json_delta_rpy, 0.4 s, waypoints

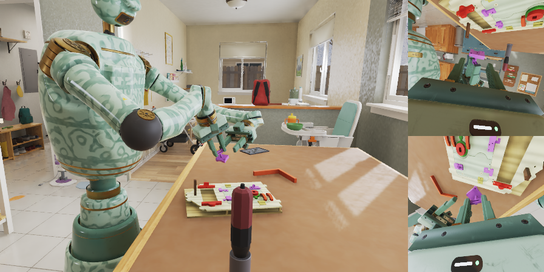R 453 -8 170, 28 36 -89, -76 -49 -43, 25. L 484 49 167, -43 -82 -39, 87 -49 6, 49. Base. Camera 537 -912 410, -15 97 -20, 99 15 0

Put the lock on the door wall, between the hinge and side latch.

{"right": {"position": {"x": 17.2, "y": -3.3, "z": -34.8}, "rotation": {"roll": -9.0, "pitch": 12.5, "yaw": -23.5}, "grip": 0.14}, "left": {"position": {"x": 1.9, "y": 49.1, "z": 4.6}, "rotation": {"roll": 0.1, "pitch": -0.3, "yaw": 0.2}}, "base": {"forward": -0.1, "left": 0.6, "turn_left": 0.0}}
